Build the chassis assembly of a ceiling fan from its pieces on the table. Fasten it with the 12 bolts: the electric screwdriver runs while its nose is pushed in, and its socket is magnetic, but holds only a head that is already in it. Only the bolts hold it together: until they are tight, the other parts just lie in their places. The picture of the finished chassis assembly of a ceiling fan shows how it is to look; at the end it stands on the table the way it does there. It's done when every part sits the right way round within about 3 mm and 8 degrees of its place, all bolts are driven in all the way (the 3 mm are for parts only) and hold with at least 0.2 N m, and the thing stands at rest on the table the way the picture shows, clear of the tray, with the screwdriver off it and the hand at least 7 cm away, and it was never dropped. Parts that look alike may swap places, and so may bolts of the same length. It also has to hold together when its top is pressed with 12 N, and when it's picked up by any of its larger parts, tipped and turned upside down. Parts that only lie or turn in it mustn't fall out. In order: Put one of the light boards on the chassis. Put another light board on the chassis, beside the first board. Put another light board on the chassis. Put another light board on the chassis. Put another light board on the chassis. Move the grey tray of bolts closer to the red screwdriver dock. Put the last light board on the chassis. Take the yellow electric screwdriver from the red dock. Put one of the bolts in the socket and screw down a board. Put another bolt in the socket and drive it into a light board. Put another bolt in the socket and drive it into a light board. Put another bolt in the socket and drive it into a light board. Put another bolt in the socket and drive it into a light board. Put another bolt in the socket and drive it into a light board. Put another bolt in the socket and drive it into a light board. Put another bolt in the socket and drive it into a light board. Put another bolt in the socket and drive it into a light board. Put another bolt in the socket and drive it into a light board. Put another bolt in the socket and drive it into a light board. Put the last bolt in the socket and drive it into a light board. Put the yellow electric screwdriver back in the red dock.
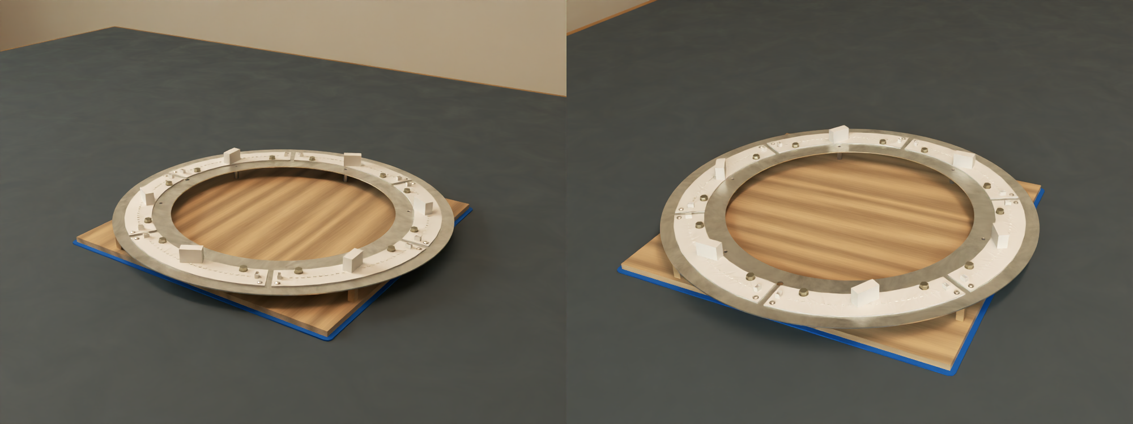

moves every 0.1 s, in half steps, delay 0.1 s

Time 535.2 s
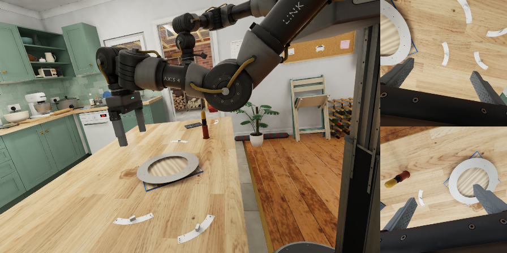C516 R496517487500600500481500402110e542436523 L447539378500600500481500402110e516508351

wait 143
L494496502500500504500
L486488505498500510500
L476478509497500518500
L465468515497500526500
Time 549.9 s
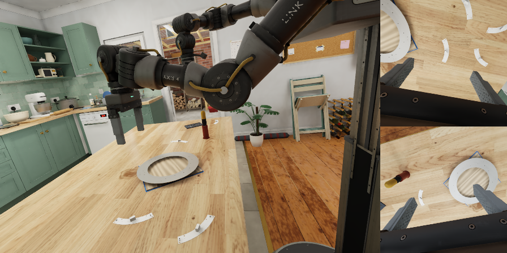C516 R496517487500600500481500402110e542436523 L444536379493600499481497402110e515507350

L459458522497500534500
L455448532498502540500
L456442542502504544500
L462438554504508548500
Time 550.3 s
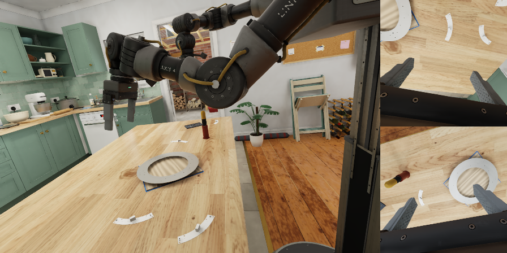C516 R496517487500600500481500402110e542436523 L436527384469595497482491402110e512506347

L473436569506514548500
L487436582508522548500
L497432582506536550500e472482461
L509434580498554552500
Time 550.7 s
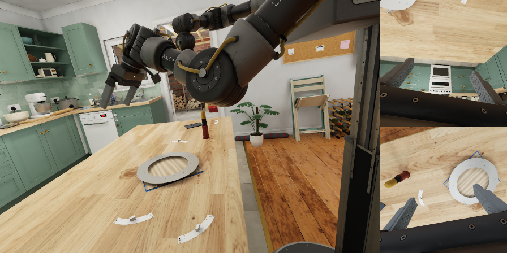C516 R496517487500600500481500402110e542436523 L431511402433574510470485406110e506503339

L527446575492566550500e457466432
L537450564484574545500e445444420
R500498498 L544460540476578539500e440420411
L556492508467576527500e444406406
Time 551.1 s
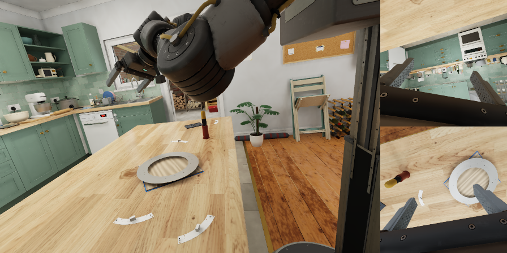C516 R496517487500600500481500402110e542436523 L437501415424553537440463429110e498495328

L567534471459572512500e454404402
L569564429454564500500e466402403
L571586387448552488500e478402401
L568590353447540478500e490404407
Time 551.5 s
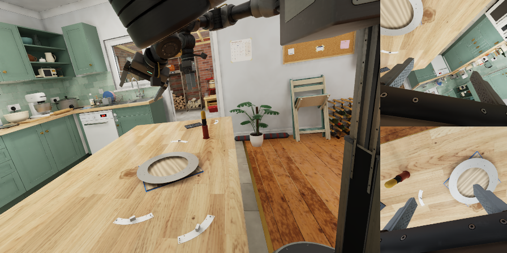C516 R496517487500600500481500402110e542436523 L451510406443563553420444481110e488475307

L567584329447530470500e500408412
L570572313447520466500e509418418
L572556311451512464500e515426425
L571540323457504464500e519436435
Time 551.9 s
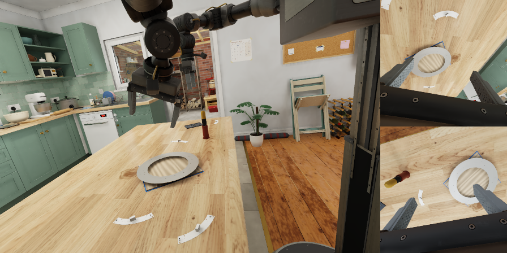C516 R496517487500600500481500402110e542436523 L467527368469589533409462516110e488456287

L571526337461498466500e520446445
L566514361467496471500e522454455
L559508386473494473500
L548500412481494479500e515474473
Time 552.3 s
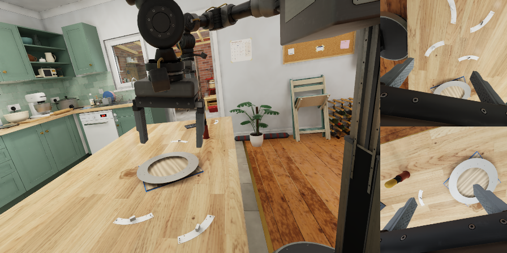C516 R496517487500600500481500402110e542436523 L481532335491599509403489521110e493445274

L535500439487496485500
L517498469492498492500
hold
L500498500
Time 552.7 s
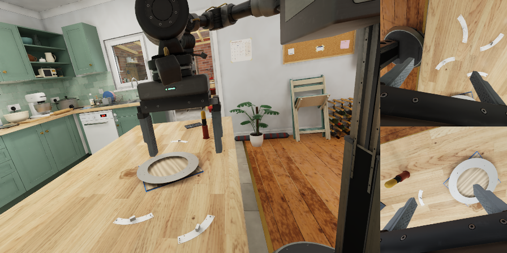C516 R496517487500600500481500402110e542436522 L488533324500600500402500518110e496442269

hold
hold
hold
hold
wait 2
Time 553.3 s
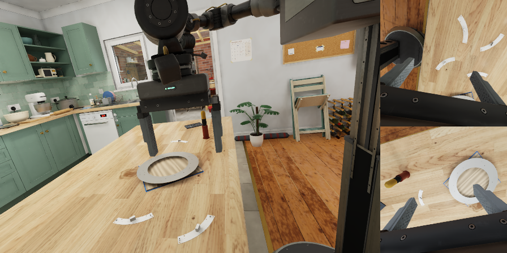C516 R496517487500600500481500402110e542436523 L488533324500600500402500519110e496441269

R500502500 L500502500
R500508500 L500510500
R500520500e500522500 L500520500
R500532500 L500532500
R500542500e502546500 L500542500e500542500
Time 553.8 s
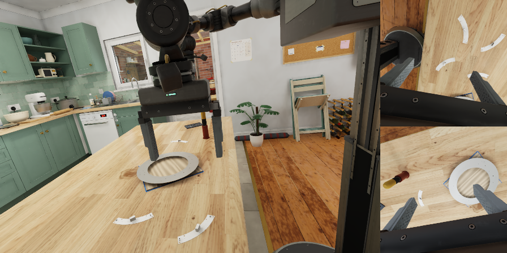C516 R496520487500600500481500402110e542438522 L488536324500600500402500519110e496443269

R500550500e502556500 L500550500
R502562500e502566500 L502562500e500562500
R500564500e502564500 L500564500e500566500
R500568500e502568500 L500568500e500570500
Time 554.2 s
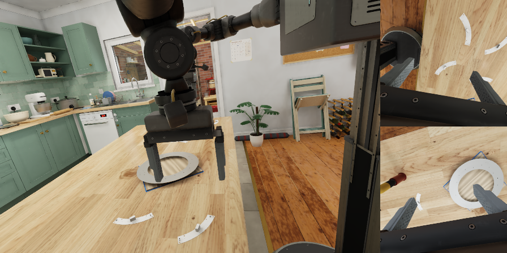C516 R496532487500600500481500402110e542449523 L488548325500600500402500519110e496454269

R500570500e502570500 L500570498e498570500
R500568500e502568500 L500568500e498568500
R500566500e502566500 L500564500e498568500
R500560500e502562500 L500560500e496564498
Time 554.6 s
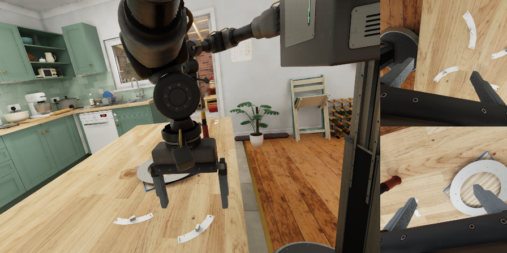C516 R496548487500600500481500402110e542464522 L488563324500600500402500519110e496469270

R500552500e502554502 L500552500e496554498
R502546500 L500546500e494546500
R500534500 L500534500e494534500
R500522500 L502522500
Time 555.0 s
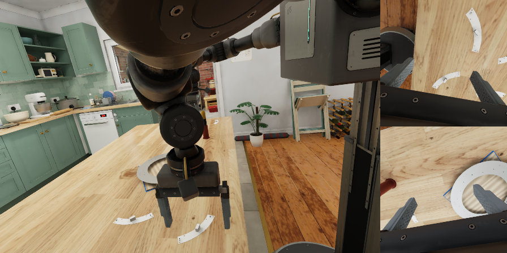C516 R496559487500600500481500402110e542477522 L488574324500600500402500518110e497481270

hold
hold
hold
hold
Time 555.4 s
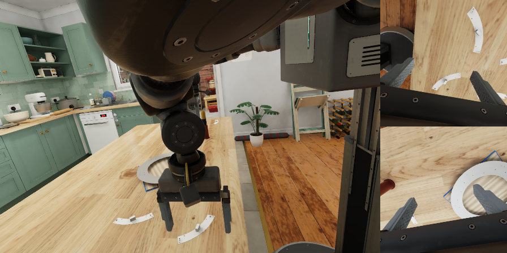C516 R496560487500600500481500402110e542479522 L488576324500600500402500519110e497484270

R500502500
hold
hold
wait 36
L500500500500502500460
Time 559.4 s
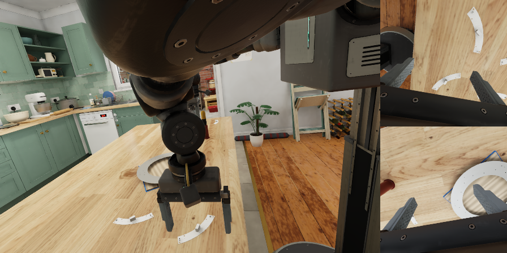C516 R496561487500600500481500402110e542480522 L488576324500600500402500519110e497484270

L500504506500510500460e494496510
L499510514500522500460e487490519
L497516526500542500460
L494524540500564500460e476506545
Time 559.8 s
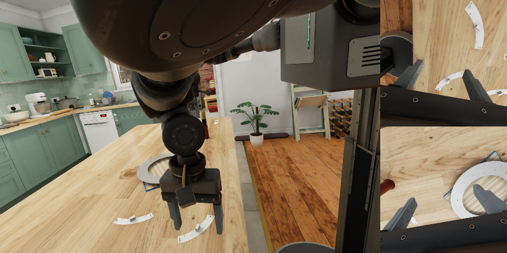C516 R496560487500600500481500402110e542480522 L488578326500600500405500531071e495483272

L494532550500578500472
L494530554500584500500
L496532554500586500500
L494534554500586502500
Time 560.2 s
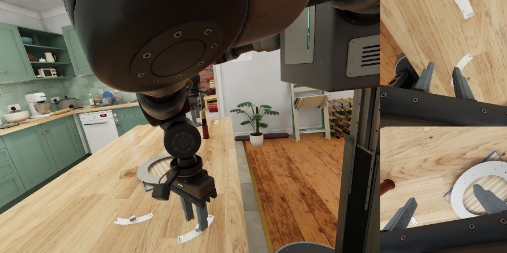C516 R496561487500600500481500402110e542480522 L486584337500600500438501579036e490486283

L494536556500588502500
L496536558500588500500
L498534554500584500500
L498530550502580500500
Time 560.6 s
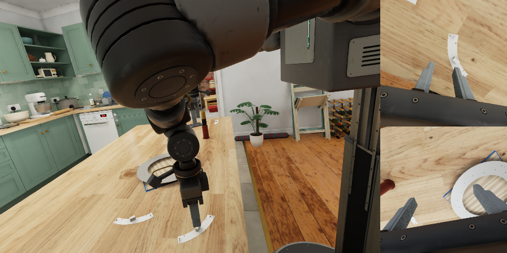C516 R496561487500600500481500402110e542480522 L485592349500600499499501600036e486491296

L498524538502564500500
L499516526500544500500
L499508514500524502500
hold
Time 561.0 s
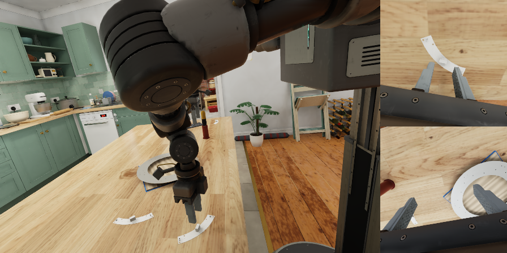C516 R496561487500600500481500402110e542480522 L485597357500600499541501591036e484493306

hold
L500500498500500500500
hold
hold
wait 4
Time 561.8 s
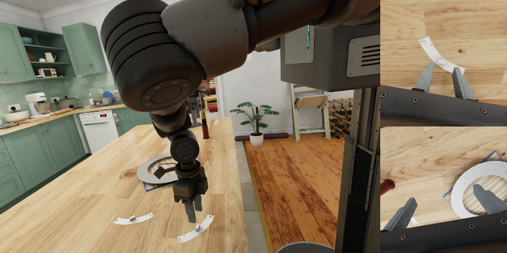C516 R496561487500600500481500402110e542480522 L485597357500600499542501591036e484494307

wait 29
L502504500
L502518498500498500500
L500532496
L498542496502498500500
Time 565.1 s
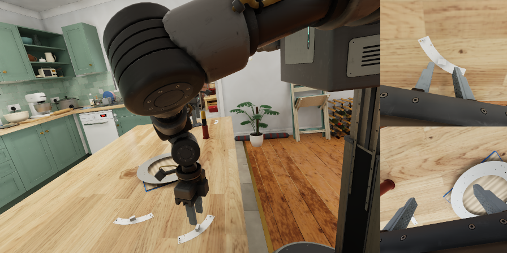C516 R496561487500600500481500402110e542480522 L485600357500600499541501591036e485495307

L500544498502498500500
L498532498500498500500
L500520500
hold
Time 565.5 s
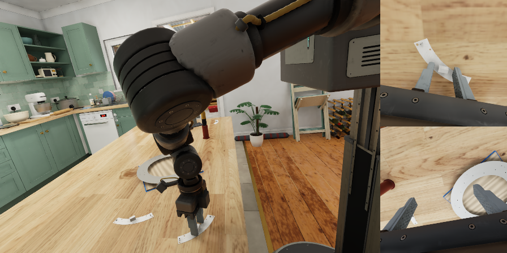C516 R496561487500600500481500402110e542480522 L485608356500600500540500592036e486501308

hold
hold
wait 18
L500500500500500500464
hold
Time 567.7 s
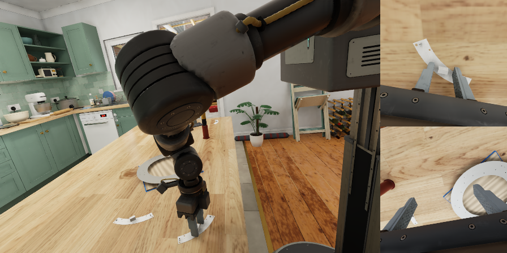C516 R496561487500600500481500402110e542480522 L485608356500600500540500592036e486501308

hold
hold
hold
L500494500
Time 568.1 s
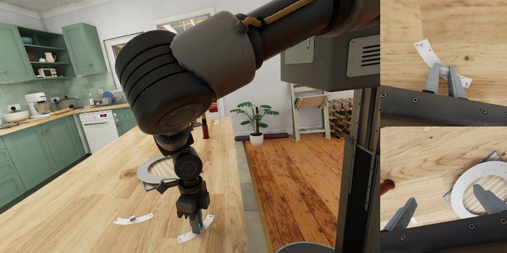C516 R496561487500600500481500402110e542480522 L485608356500600500540500592017e486501308

L500486500
L498474498
L496462498500498500500
L484458495500494500500e492464492
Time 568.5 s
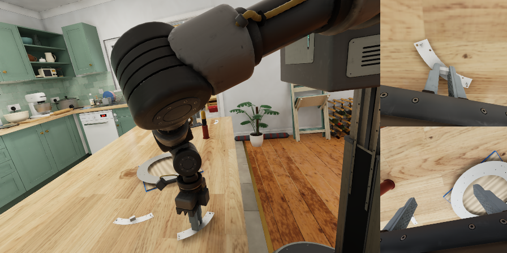C516 R496561487500600500481500402110e542480522 L484603356500600500540500592017e486498306

L468458491500490500500
L449460486502484500500
L433464479502478500500
L427468473502476500500
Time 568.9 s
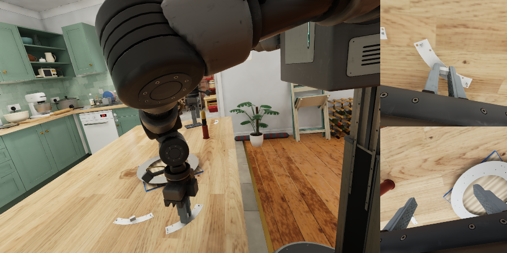C516 R496561487500600500481500402110e542479522 L476595354500600501531499595017e485492304

L429468473500478500500
L447476480500482500500
L464482489500488502500
L480488495500494502500
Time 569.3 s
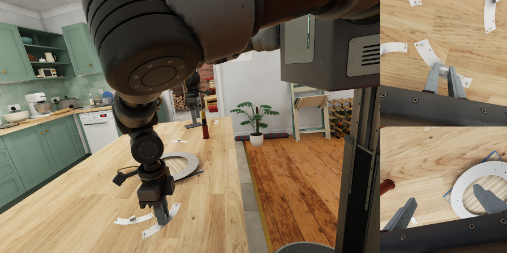C516 R496561487500600500481500402110e542479522 L463589349500600501516499599017e484488301

hold
L500500500
hold
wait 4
R502500500 L500500500 B500500497
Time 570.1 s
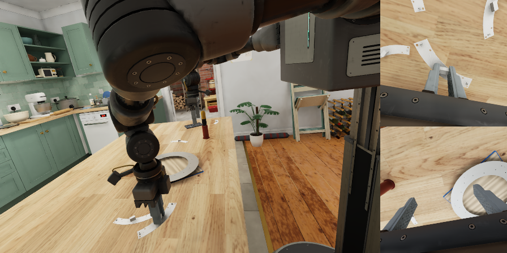C516 R496561487500600500481500402110e542479522 L461588349499600501515499599017e484487301

R508500506500502500500 L498500510500502500500 B500500488
R521500521500506500500 L495500528500506500500 B500500474
R535500535500508500500 L494498548500508500500 B500500460
R546502544500510500500 L496498560500510500500 B500500448
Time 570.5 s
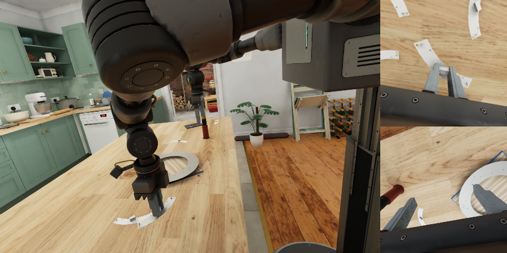C516 R505560495500600501473501404110e550480526 L459589360500600502523498597017e481487308

R548502540498512500500 L498498560498510500500 B500500439
R545500530498510500500 L500498552498510500500 B500500432
R537498520500508500500 L502498540500508502500 B500500428
R526498511 L503498526502506502500 B500500428
